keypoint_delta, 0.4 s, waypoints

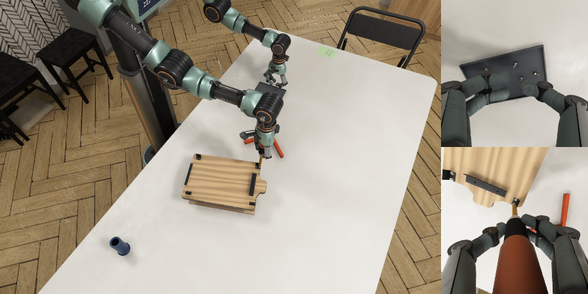R 105 876 566, 0 100 3, -24 -3 97, 19, tips 0 -18 145, 12 17 146, -12 18 146. L 217 1038 1057, 0 100 0, 72 0 -70, 11, tips 0 14 130, 12 -13 131, -12 -14 130. Base. Camera 1088, -4 83 56, 100 5 0

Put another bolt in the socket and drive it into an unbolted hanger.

R500490500496500513503501485t500532483i500476489m500475489 L500500500503500497497500503t500499500i500500500m500500500 B500500500
